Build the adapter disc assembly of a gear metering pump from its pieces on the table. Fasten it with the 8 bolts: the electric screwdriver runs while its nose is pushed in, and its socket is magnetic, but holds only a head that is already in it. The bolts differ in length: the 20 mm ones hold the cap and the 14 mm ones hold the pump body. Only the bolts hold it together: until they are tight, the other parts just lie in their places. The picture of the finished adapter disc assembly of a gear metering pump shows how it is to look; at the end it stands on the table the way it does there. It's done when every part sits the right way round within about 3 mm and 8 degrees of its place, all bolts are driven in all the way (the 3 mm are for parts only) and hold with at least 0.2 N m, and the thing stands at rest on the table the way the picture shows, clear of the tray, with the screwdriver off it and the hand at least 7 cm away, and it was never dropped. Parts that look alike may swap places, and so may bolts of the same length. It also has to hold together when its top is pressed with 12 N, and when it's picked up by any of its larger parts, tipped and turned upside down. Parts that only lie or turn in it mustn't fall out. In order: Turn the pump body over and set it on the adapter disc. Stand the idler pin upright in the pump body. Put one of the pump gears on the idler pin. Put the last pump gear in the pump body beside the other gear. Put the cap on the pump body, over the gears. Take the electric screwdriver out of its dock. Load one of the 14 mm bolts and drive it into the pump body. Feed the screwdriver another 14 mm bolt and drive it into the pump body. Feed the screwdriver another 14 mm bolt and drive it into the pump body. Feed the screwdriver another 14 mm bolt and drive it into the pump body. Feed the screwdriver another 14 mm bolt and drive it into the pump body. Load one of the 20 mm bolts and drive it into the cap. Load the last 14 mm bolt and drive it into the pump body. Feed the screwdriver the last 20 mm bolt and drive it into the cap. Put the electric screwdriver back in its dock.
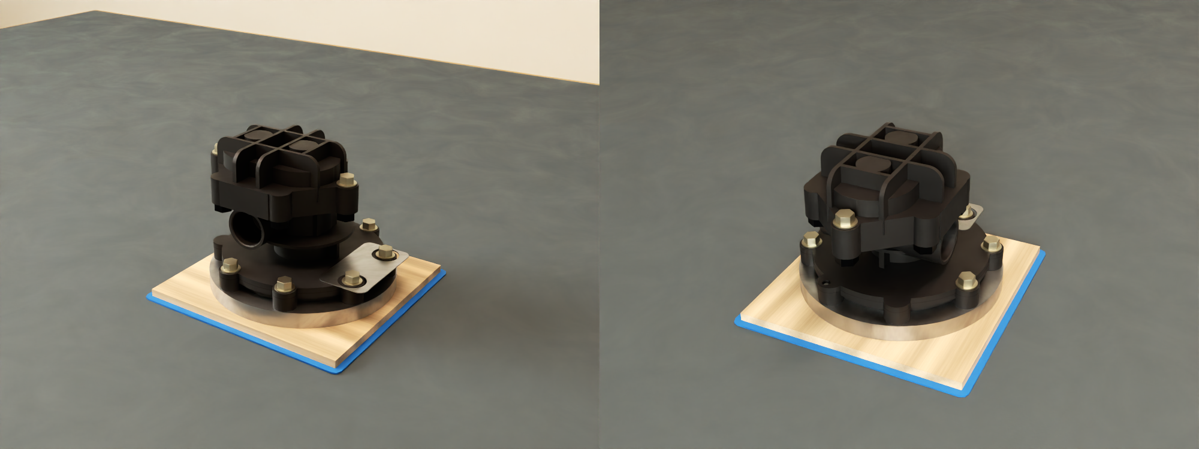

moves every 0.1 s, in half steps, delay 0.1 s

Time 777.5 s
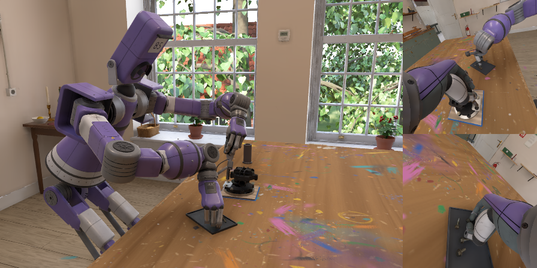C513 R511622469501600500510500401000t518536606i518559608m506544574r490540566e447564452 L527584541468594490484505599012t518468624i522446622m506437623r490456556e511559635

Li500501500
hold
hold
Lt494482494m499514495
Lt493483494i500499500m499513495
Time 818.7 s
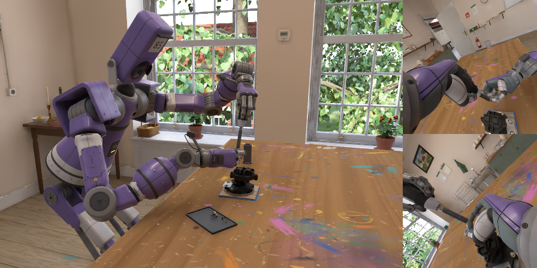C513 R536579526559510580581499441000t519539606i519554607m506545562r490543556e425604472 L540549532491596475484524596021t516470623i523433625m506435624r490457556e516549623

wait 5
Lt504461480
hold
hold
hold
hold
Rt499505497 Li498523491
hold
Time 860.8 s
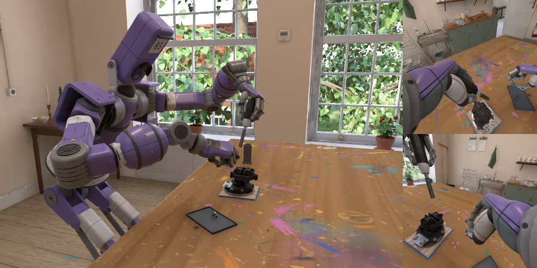C513 R523582495533582546594472482000t519540606i519554607m507545563r490544555e419562441 L545550538474590465418498557021t515471624i523434625m505437624r490457556e516545628

R513504536533514490500 L513500536482486523500
R513502538535514490500 L512504533484486524500
R513502536534514492500 L505512516490490518500
R513504536533512494500 L498520499
R513504536535512495500 L496516494499500502500
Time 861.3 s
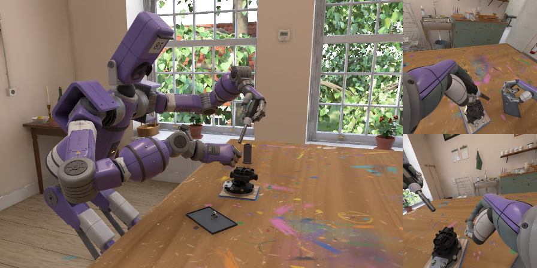C513 R528582506546562564589474461000t519540606i519554607m507545563r490544555e420574445 L548552544462578450413488548021t514471624i523434625m505437624r490457556e512550637

R513504538536512493500e504558539 L499506497
R512506540536510493500
R513506538535508495500
R515508539535506497500
R514506540535506495500t500504498
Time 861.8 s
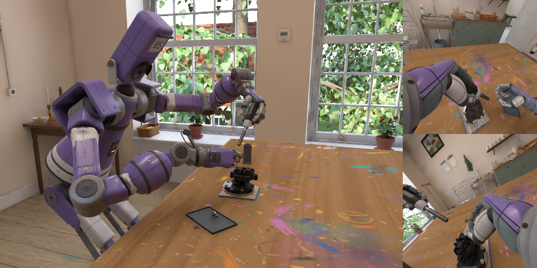C513 R532582516554535576583486447000t519540606i519554607m507545563r490544555e422590456 L547554544462578450413488548021t514471624i523434625m505437624r490457556e512551637

R514506540535506495500
R513504536533506496500
R510494527524504497500
R506486515515502499500
R503488505
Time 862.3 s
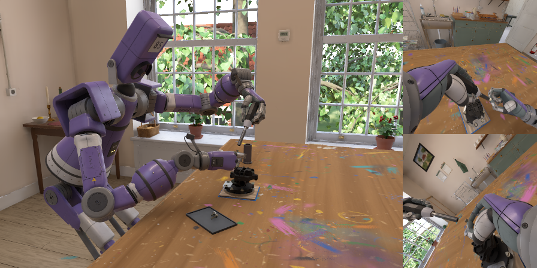C513 R535581525559511580581498441000t519540606i519554607m507545563r490544555e424604472 L547554544462578450413488548021t514471624i523434625m505437624r490457556e512551637

hold
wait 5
Rt499504498
hold
hold
hold
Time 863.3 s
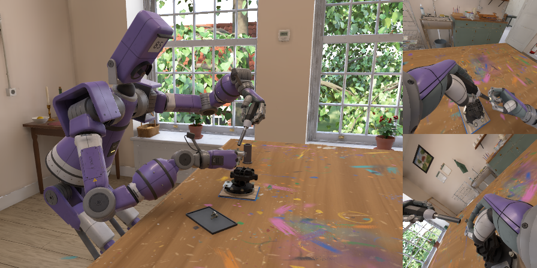C513 R535580526559510580581499441000t518540606i519554607m507545563r490544555e424605473 L547554544462578450413488548021t514471624i523434625m505437624r490457556e512551637

hold
hold
hold
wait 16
L499502497
L497508491499498497500
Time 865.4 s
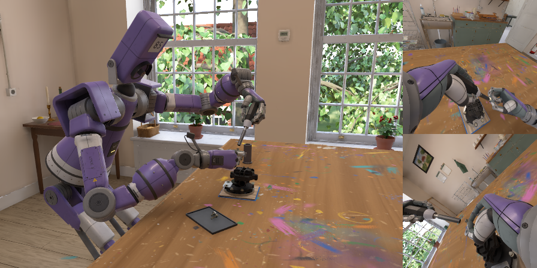C513 R535580525559510580581499441000t518540606i519554607m507545563r490544555e424605473 L547554544462578450413488548021t514471624i523434625m505437624r490457556e512551637

L494512487
L494510492
L496506494
L497502495
L497500495
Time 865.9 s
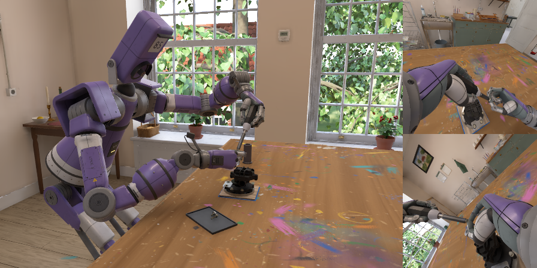C513 R535580525559510580581499441000t518540606i519554607m507545563r490544555e424605473 L546556541463578449412489547021t514471624i523434625m505437624r490457556e512553637

L497500495
L496498494501500498500
L494494494503500497500
L491488489511500493500t505467486
L485484480519500487500
